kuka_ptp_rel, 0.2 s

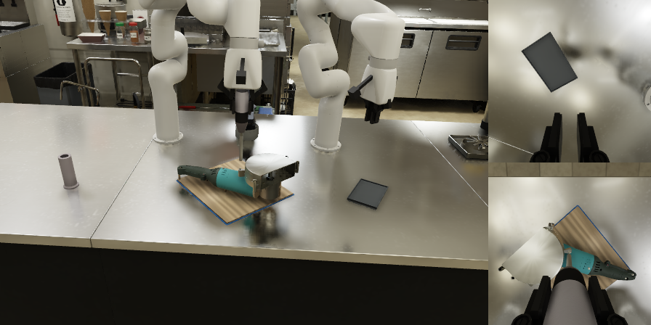R joints 69 5 -30 100 -6 67 42, 487 -1 316, 21 0 -98, 0 -100 0, 38. L joints -37 -35 20 141 11 72 -84, 365 400 260, 0 1 -100, -87 -50 0, 15. Camera 1468 48 674, -88 -3 -48, -5 100 3

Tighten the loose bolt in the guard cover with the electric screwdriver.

R: PTP_REL {A1 -0.07, A2 0.11, A3 -0.04, A4 0.09, A5 0.07, A6 -0.20, A7 -0.10}
R: GRIP(0.0)
